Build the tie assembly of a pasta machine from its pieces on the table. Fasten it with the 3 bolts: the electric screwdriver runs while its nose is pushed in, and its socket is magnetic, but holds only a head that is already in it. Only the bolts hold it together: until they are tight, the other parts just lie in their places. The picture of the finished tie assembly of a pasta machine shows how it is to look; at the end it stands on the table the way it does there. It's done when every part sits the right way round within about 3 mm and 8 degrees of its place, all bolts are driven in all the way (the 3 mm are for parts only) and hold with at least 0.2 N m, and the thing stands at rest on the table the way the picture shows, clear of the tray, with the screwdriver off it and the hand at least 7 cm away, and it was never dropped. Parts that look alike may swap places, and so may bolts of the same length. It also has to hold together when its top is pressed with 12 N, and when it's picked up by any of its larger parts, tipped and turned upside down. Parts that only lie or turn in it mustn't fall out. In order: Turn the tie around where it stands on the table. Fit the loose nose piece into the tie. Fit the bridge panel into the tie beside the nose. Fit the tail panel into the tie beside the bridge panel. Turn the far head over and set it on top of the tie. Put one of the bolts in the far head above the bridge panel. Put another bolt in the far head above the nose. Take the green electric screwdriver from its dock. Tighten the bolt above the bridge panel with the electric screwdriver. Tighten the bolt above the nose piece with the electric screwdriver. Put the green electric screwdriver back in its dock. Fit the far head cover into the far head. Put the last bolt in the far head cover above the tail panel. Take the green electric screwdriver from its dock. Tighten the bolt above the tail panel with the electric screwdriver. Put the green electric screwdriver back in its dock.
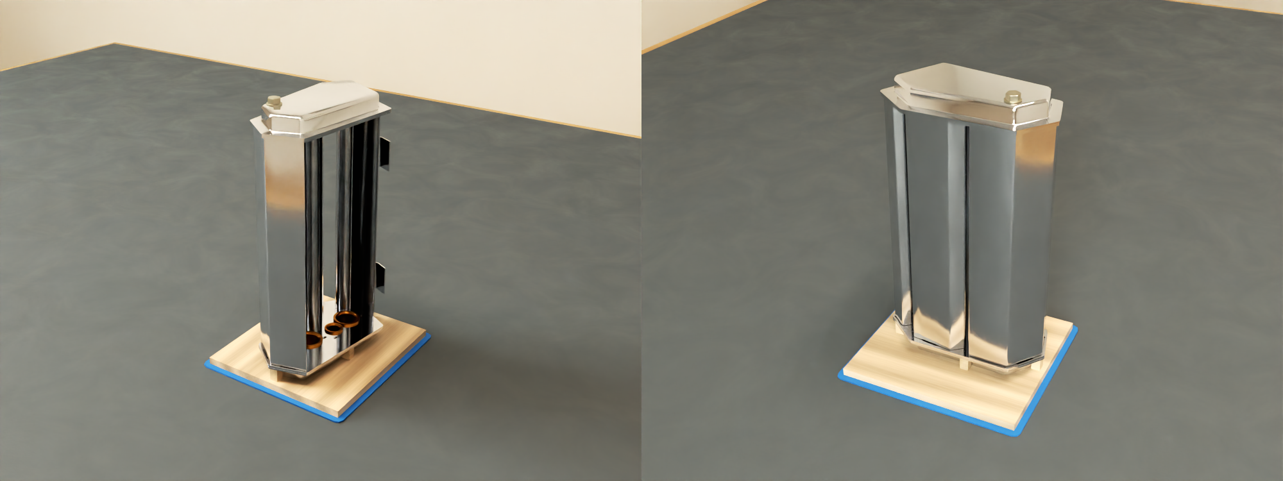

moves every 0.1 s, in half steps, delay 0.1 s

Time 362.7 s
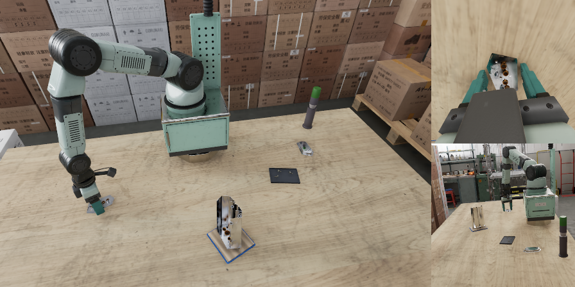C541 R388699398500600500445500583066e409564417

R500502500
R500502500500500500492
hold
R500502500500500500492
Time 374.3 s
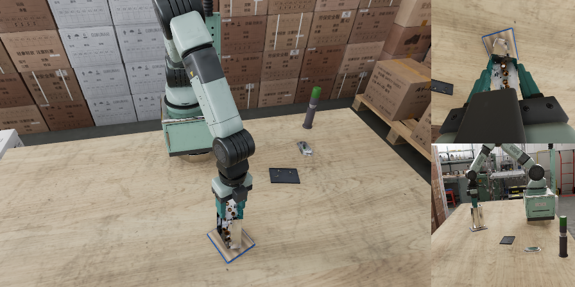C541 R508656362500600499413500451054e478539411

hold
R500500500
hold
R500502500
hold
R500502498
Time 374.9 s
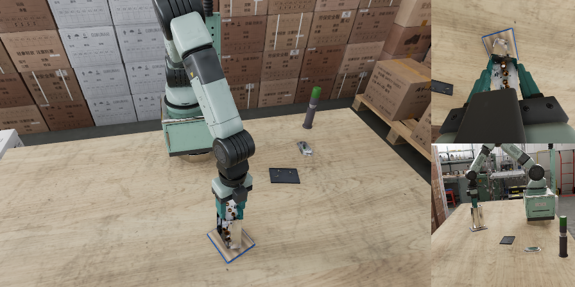C541 R508656362500600500413500451054e478539410

R500504500
hold
R500500500
hold
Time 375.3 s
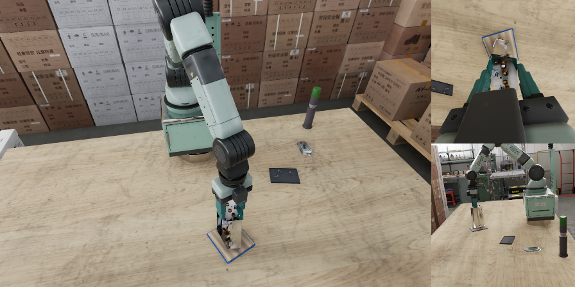C541 R508656362500600499413500451054e478539410

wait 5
R500500500500500500515
R500500502500500500507
hold
R500500500
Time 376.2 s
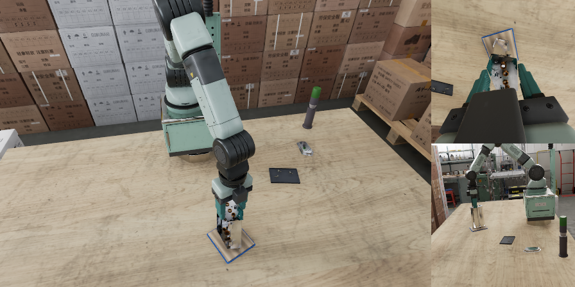C541 R508657362500600500413500451069e478539410

hold
hold
hold
R500502500500498500500
R500504500500496500500
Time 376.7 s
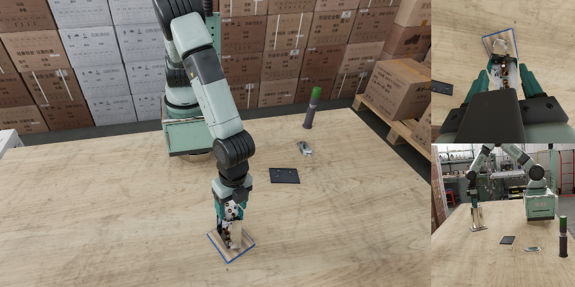C541 R508657362500600499413500450061e478539410

R500504502
R498504502
hold
hold
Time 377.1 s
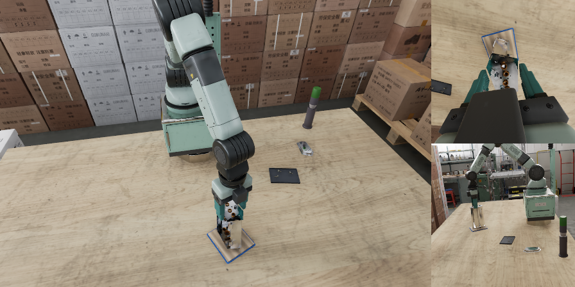C541 R508657362500600500414500449061e478540410

R502500500500500500460
R502500500500500500460
R500500500500500500460
R500500500500500500490
R500500500500500500490
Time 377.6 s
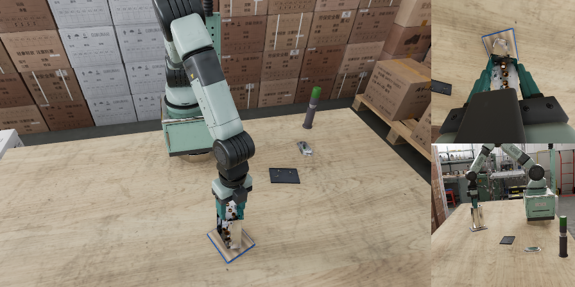C541 R508657362500600500414500449054e478540410

R500500500500500500490
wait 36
R500496502502500498500
R499492504505504493500
R499492504506504489500
R500496502506502487500
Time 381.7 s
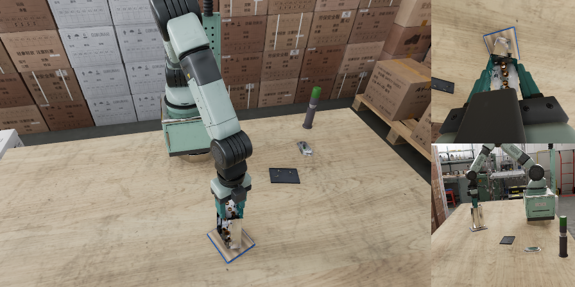C541 R508656362503600502413504451054e476539410

R500500500504500489500
hold
hold
hold
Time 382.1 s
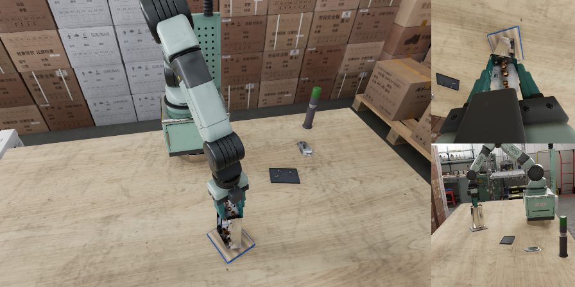C541 R508656363509599504413510451054e471540409

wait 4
R500500500500500500509
hold
hold
R500500500500500500509
hold
R500500500500500500509
hold
hold
hold
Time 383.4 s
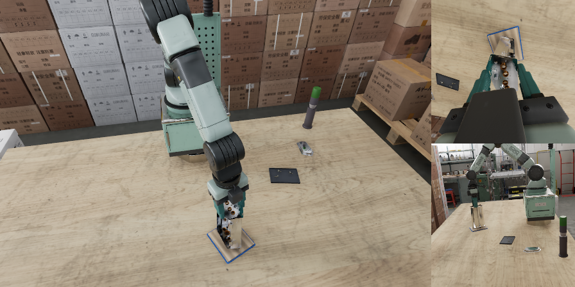C541 R508656363509599504413510451055e471540409

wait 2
R502498498500502502500
R501498496502502502500
R502500498504500501500
R502500498505498503500
hold
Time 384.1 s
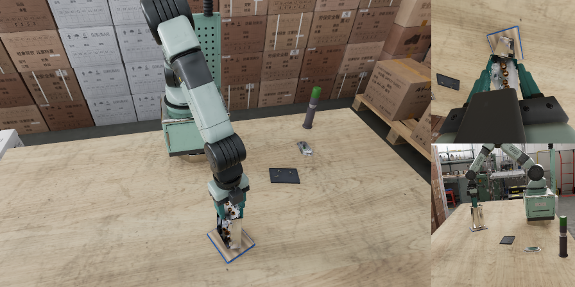C541 R508656362508599506413510452055e472541408

R502498498502500502500
R502498498504500501500
R502500498505500503500
R500500498
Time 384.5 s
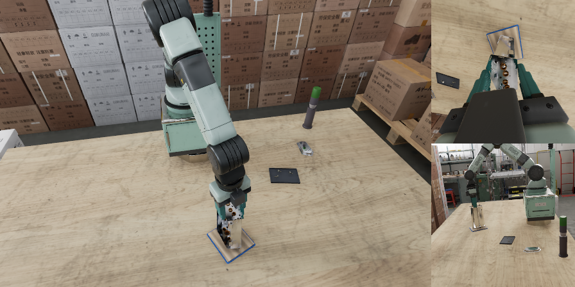C541 R508656361506599509413510452055e473542407

R500500500502500502500
R500498500505500503500
R500498502
R501500504502498502500
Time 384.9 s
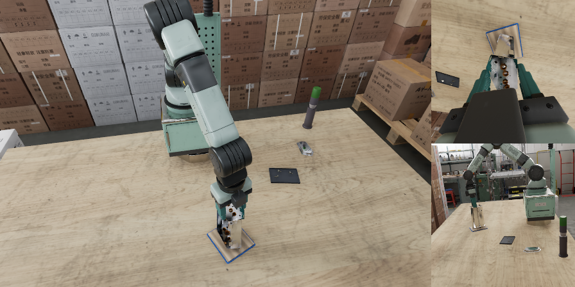C541 R508656361504599511413509452055e474543406

R501500506504498501500
R501498506505500503500
R501498504505500503500
R501500504
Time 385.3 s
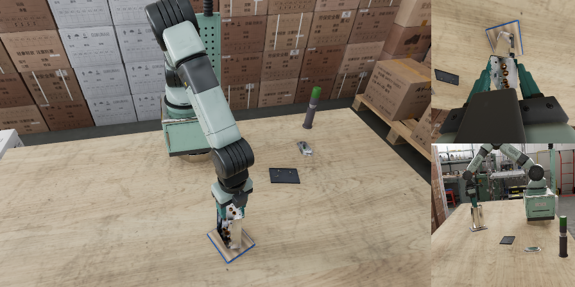C541 R509656363502599514413509452055e475544406

R501500504503500504500
R502500500503500504500
R502500498503500504500
R502498498503500504500
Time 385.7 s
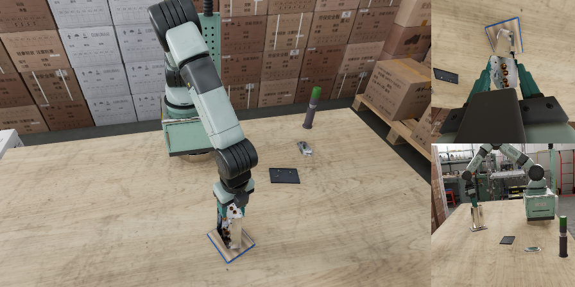C541 R509656363500599516413508452055e476544405

R504498497503500504500
R502500500503500504500
R498500502503498504500
R496498503503498504500
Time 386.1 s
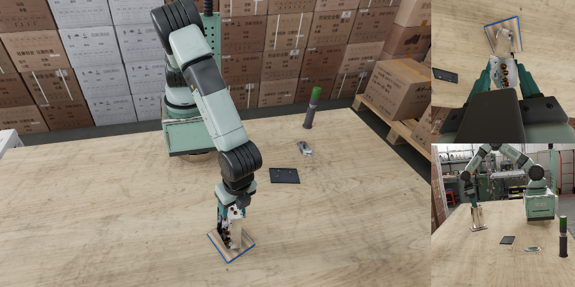C541 R509656363497598518413506452055e478545405

R496498503503500504500
R500500502503500504500
R502500500503500504500
hold
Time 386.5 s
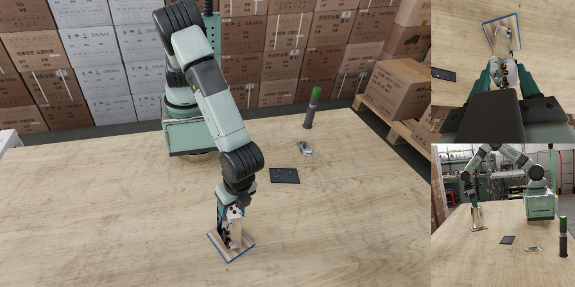C541 R509655363494598520413505451055e479546404

hold
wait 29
R498500500502500500500
R496500501504500497500
R494500499503500495500
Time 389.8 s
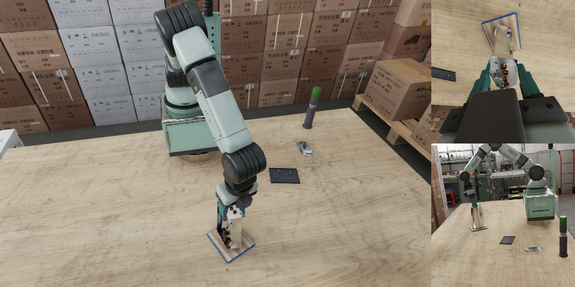C541 R508655363494597521413505451055e478546404

R494502499
R494502499
R496500501
hold
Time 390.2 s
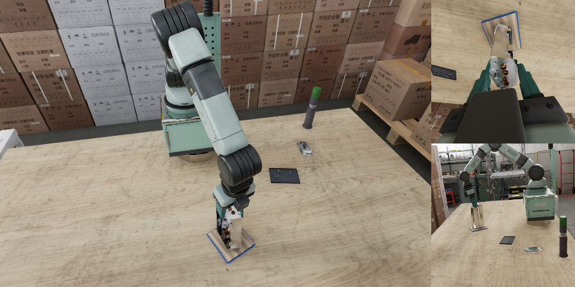C541 R507656363496597523413507452055e477547404

hold
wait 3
R500500500502498500492
R498502498
R498504498500500498500
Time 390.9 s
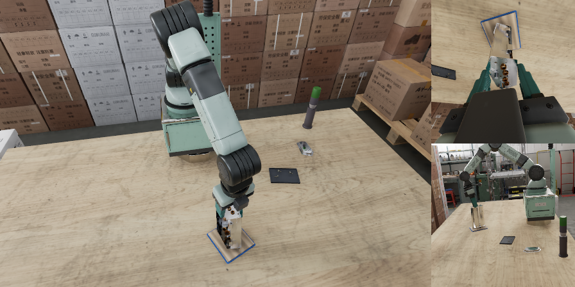C541 R507656363496597523413508451054e477547403

R500504500
hold
R502502500
hold
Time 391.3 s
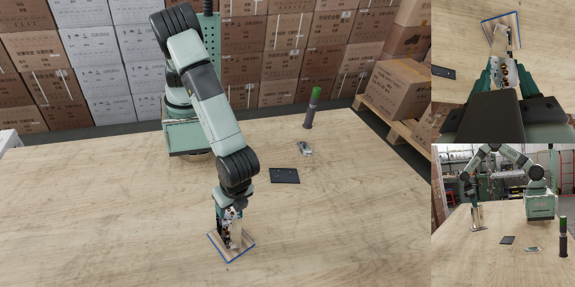C541 R507656363496597523413508451054e477547403

R500504500
R500500500
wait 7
R500500502
R498502502
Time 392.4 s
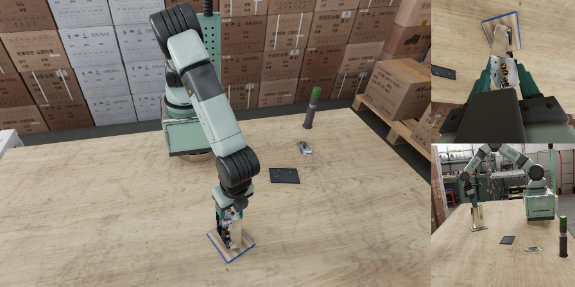C541 R507656363496597523413508451054e477547403

R498502502
R498502502
hold
R498502502
hold
R501502504
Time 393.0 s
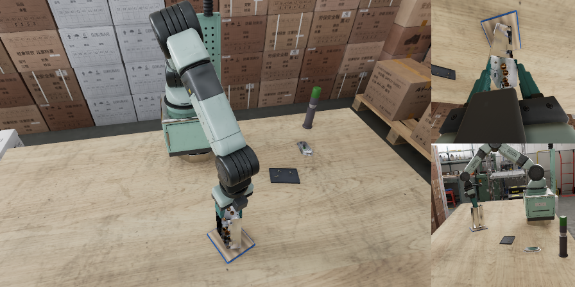C541 R507656363496597523413508451054e476547403

hold
hold
R500502502500500500500
hold
hold
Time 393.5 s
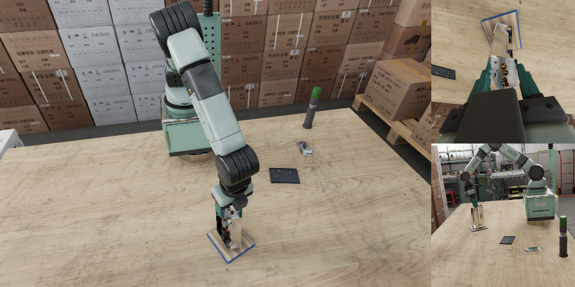C541 R507656364496597522413508451054e477546404

R500502500
hold
hold
Re517496505
hold
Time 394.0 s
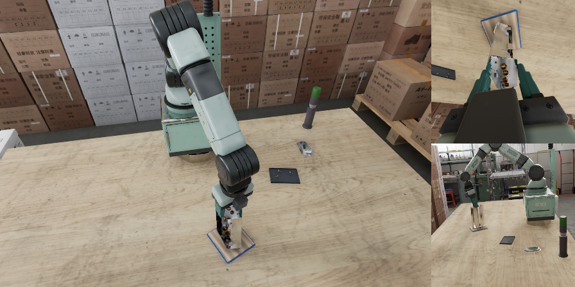C541 R507657364496597522413508451054e478546404

R500502500498500500500
R502500500
hold
hold
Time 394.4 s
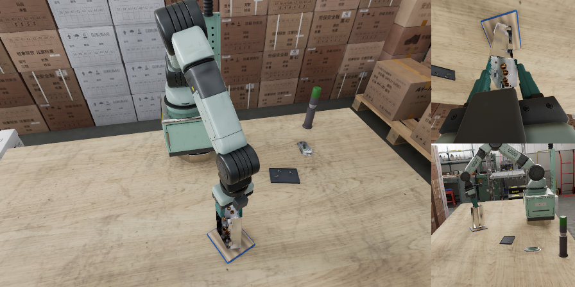C541 R507657364496598522413507451054e479546405

R502500498
R504500497498500498500
R504500499
R504500499
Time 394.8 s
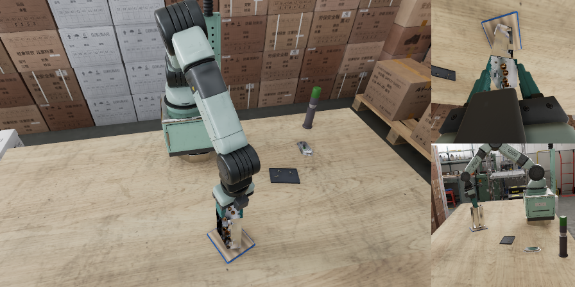C541 R508657364497598521413507451054e479546405

hold
R502500498
R502500498
R502500498498500500500
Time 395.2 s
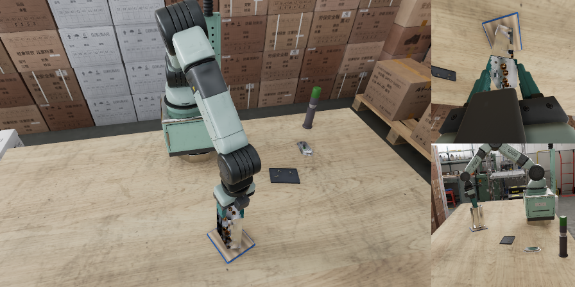C541 R508657363497598521413508451054e479546405

R502500498
R502502498
R502502498
R502500498
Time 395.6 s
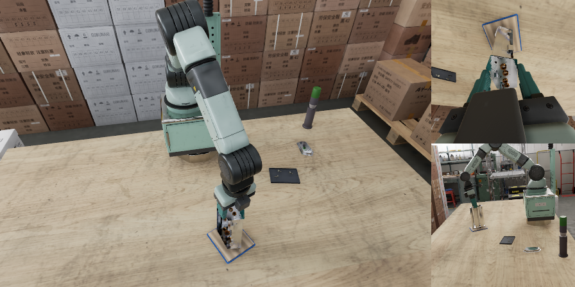C541 R508657363496598520413507451054e480546405

hold
hold
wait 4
Re517496507
hold
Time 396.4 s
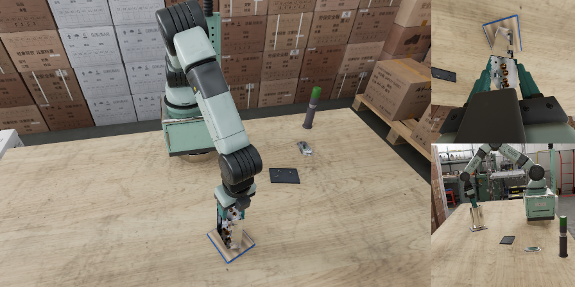C541 R508657362497598520413507451054e481546405

hold
R500502500498500500500
R498502500
R498502500500498500500
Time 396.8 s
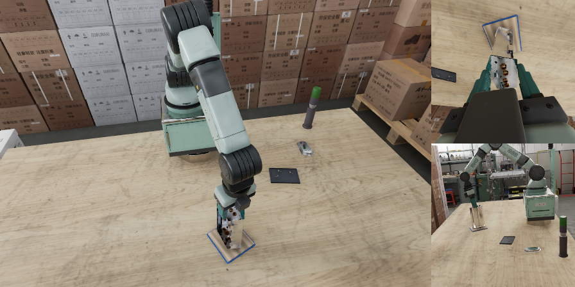C541 R508657363496598519413506451054e482545406

R498500498500496500500
R498502498500496500500
R498502498500496498500
hold
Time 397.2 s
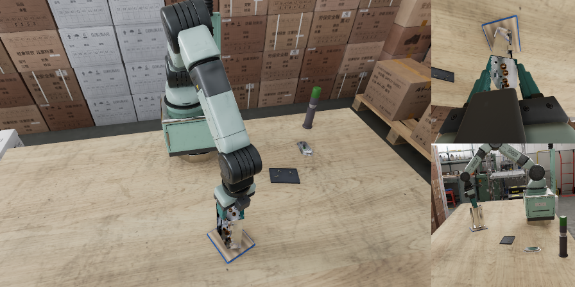C541 R508657362496598519414506449054e482545406

hold
hold
hold
hold
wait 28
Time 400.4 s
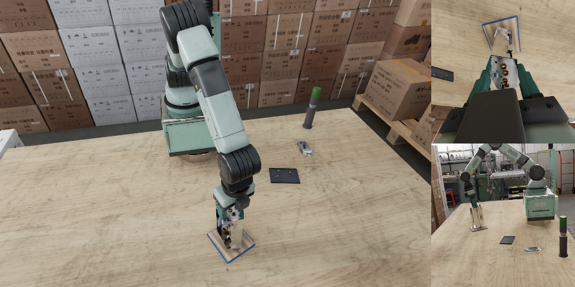C541 R508657362496598519415507448054e482545406

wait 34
R500502500498500502500
hold
R500502500498502502500
R500502500498502502500
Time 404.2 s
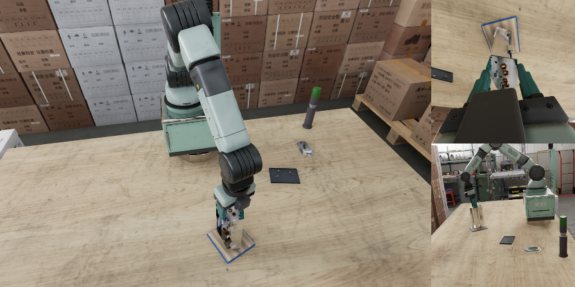C541 R508657362495598518415505448054e482545406

R500502500498502502500
R500502500498502500500
R500502500498504500500
R500500500498506500500
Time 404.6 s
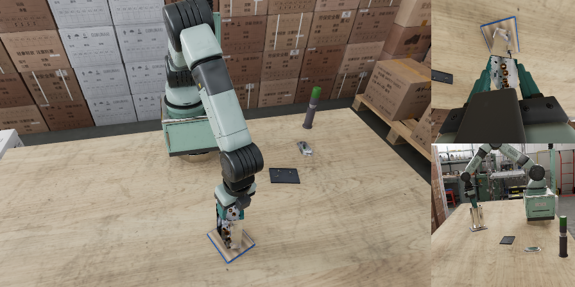C541 R508657362494598517414503449054e483545406

R500502500498506500500
hold
R500502500498502502500
hold
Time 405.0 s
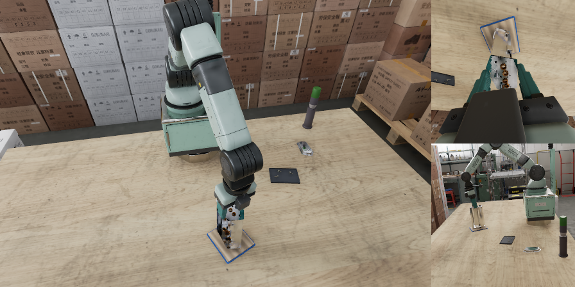C541 R508657363494599516412502452054e484544407

hold
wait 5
Re515500504
hold
R500502498500498500500
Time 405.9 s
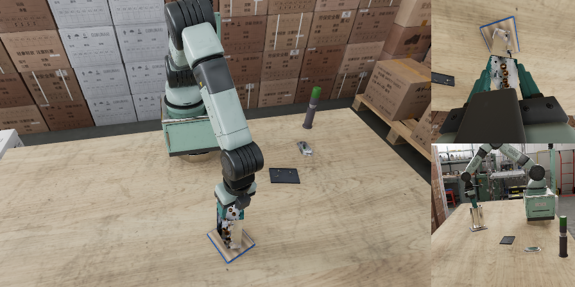C541 R508657363494599516412502452054e485544408

R498502498500496500500
R498504498500494500500
hold
R500504498498496500500
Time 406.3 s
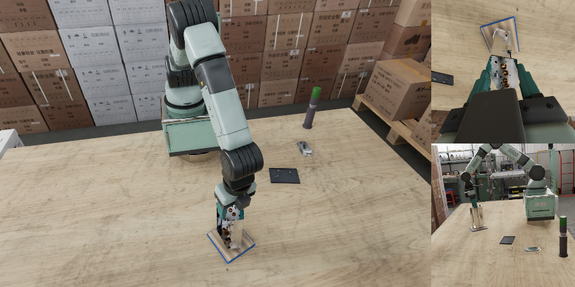C541 R508657362494599516413503450054e485544407

hold
R500502500500500500500
R500502500500504500500
R500504500500506500500
